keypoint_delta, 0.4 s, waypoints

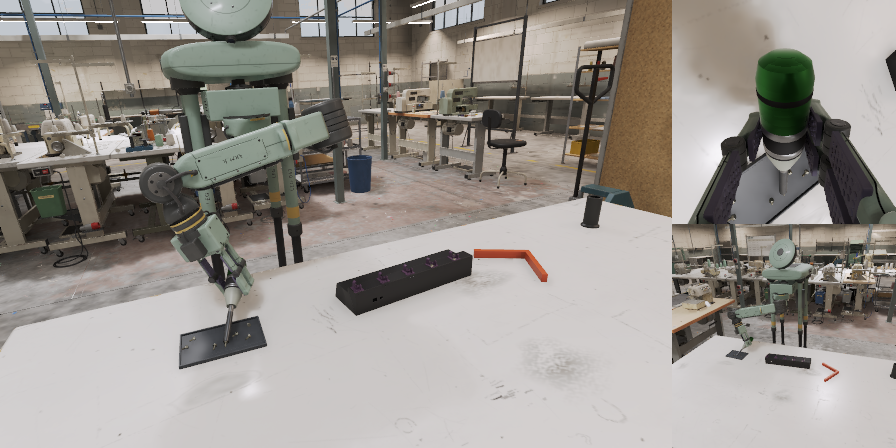R -226 368 681, 38 92 10, 92 -37 -14, 37. Base. Camera 429, -2 34 94, 100 6 0

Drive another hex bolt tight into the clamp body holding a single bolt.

R499499480514494497484506502 B500500500
